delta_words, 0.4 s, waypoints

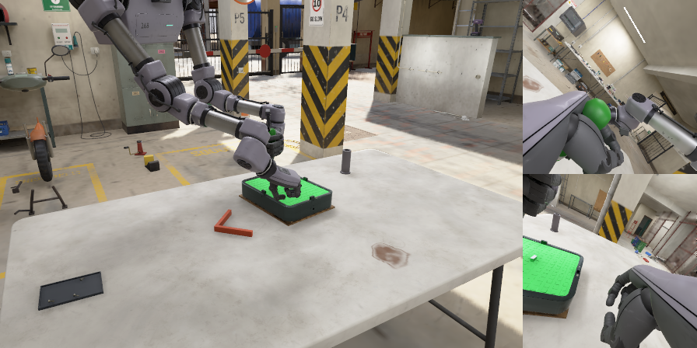R 77 503 1072, 8 97 21, 96 -14 25, 1, tips 15 35 108, 22 58 110, 5 44 74, -11 40 66, -27 38 60. L -12 359 1194, -69 1 -72, -72 1 69, 0, tips 15 -22 123, 19 -28 114, 5 -43 76, -11 -39 75, -26 -36 73. Base. Camera 641, 0 37 93, 100 1 0

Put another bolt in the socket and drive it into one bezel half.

R left 2 near 1 tipaway 0 close 1t500500500i500500500m500500500r500500500l500500500 L left 1 near 1 tipaway 0t505482497i499515487m500501497r500499491l500499486 B522610500
